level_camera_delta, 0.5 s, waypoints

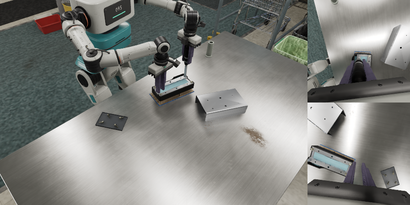R 43 831 941, 0 100 0, -70 0 -71, 22. L 198 799 1155, 2 100 2, 67 0 -74, 31. Base. Camera 1745, 1 70 71, 100 -1 0

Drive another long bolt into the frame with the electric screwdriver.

R501501499500500500500 L503507503497497503483 B500500500
